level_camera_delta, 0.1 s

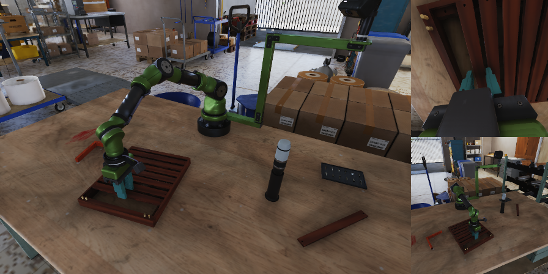R -259 543 514, 0 100 0, 30 0 96, 30. Camera 586, 0 54 84, 100 -1 0

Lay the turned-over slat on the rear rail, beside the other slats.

R501498500500500500509
